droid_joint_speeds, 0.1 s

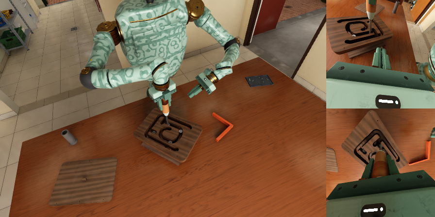R joints 90 31 -81 102 125 -120 100, 476 -119 226, 0 -1 -100, -18 98 -1, 34. L joints 39 41 -46 111 113 -65 146, 420 45 170, -1 -88 -47, -100 0 0, 2. Torso joints 316. Base. Camera 1014 -264 840, -64 16 -75, 36 92 -11

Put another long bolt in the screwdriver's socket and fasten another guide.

[0.13, 0.00, -0.01, -0.01, 0.14, -0.04, 0.03, 0.78, 0.00, 0.00, 0.00, 0.01, 0.00, 0.00, 0.00, 0.96, 0.000, 0.000, 0.000, 0.00]
